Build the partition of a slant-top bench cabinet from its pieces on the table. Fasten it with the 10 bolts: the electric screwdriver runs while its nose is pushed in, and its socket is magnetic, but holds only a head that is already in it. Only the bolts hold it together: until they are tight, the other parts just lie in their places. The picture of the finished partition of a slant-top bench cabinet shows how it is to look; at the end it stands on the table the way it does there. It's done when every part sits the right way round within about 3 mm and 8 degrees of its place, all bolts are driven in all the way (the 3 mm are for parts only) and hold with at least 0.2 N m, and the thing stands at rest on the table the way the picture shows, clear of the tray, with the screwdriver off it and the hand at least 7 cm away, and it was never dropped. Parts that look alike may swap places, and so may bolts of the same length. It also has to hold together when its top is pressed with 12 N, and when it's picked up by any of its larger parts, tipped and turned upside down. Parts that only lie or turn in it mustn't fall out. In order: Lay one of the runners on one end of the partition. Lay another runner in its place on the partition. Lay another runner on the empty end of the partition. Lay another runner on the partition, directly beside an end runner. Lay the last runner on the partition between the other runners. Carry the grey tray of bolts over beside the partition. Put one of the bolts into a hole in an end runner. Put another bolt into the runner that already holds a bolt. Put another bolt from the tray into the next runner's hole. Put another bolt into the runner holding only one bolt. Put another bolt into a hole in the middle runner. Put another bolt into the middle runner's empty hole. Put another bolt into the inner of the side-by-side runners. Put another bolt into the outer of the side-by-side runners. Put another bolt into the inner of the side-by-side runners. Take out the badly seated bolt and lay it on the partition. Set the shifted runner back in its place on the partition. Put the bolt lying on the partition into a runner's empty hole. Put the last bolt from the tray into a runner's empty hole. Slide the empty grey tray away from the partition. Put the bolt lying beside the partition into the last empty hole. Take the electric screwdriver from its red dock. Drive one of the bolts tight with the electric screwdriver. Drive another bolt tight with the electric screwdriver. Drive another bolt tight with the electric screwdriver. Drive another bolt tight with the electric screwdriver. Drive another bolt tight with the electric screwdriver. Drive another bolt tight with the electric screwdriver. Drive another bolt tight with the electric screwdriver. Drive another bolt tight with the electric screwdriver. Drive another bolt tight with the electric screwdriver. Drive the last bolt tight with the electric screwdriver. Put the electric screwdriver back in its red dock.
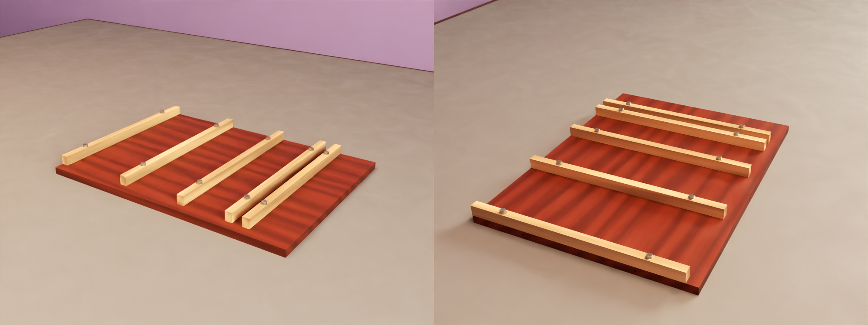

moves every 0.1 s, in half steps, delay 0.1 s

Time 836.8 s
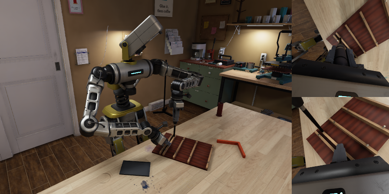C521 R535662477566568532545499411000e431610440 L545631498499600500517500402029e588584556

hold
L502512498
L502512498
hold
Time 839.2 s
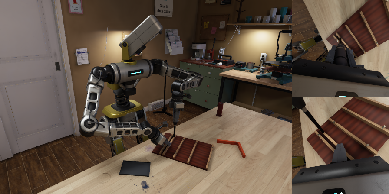C521 R535662477566568532545499411000e431610440 L546632498499600500517500402029e588584556

L502510500
hold
hold
L502510500
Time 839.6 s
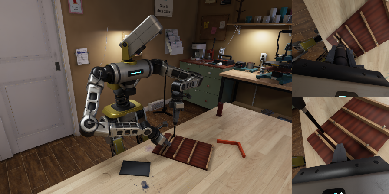C521 R535662477566568532545499411000e431610440 L546633498499600500517500402029e588584556

hold
hold
L502510500
L500510500
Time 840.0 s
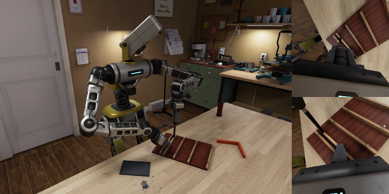C521 R535662477566568532545499411000e431610440 L546633498499600500517500402029e588584556

hold
hold
L502510500
L502512500
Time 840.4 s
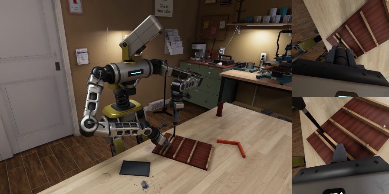C521 R535662477566568532545499411000e431610440 L545633498499600500517500402029e588584556

hold
hold
hold
hold
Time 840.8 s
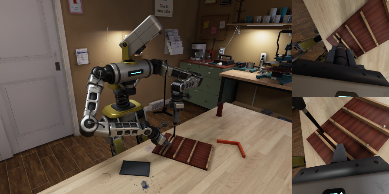C521 R535662477566568532545499411000e431610440 L545633498499600500518500402029e588584556

hold
hold
hold
hold
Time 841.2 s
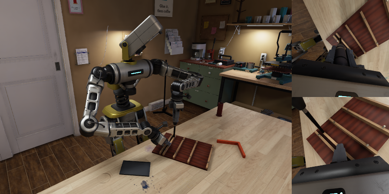C521 R535662477566568532545499411000e431610440 L545633498499600500518500402029e588584556

hold
hold
hold
hold
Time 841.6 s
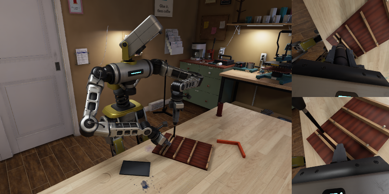C521 R535662477566568532545499411000e431610440 L545633498499600500517500402029e588584556

hold
hold
hold
hold
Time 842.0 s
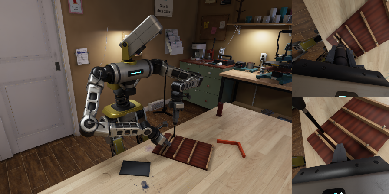C521 R535662477566568532545499411000e431610440 L545633498499600500517500402029e588584556

hold
hold
hold
hold
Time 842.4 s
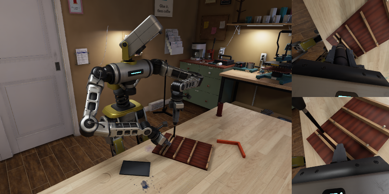C521 R535662477566568532545499411000e431610440 L545633498499600500517500402029e588584556

hold
hold
hold
hold
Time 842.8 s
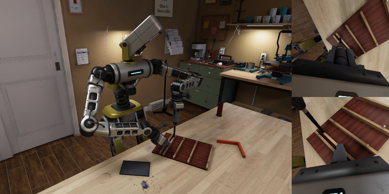C521 R535662477566568532545499411000e431610440 L545633498499600500517500402029e588584556

L502510500
L502506498
L502502498
L502490498
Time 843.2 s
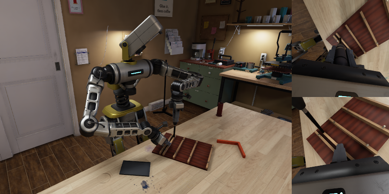C521 R535662477566568532545499411000e431610440 L545633498499600500517500402029e588584556

R493524497 L502478500
R496514499 L500466500
R496504499 L498462502
R493490503 L495472505
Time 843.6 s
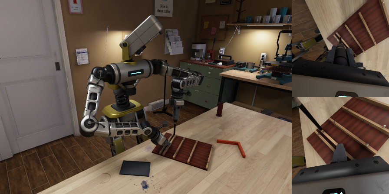C521 R535662477564570532545500411000e431610440 L545626498499600500518500402029e589582556

R487478507 L491486508
R483484509 L490498510
R482502512 L487506509
R486518511 L491506506
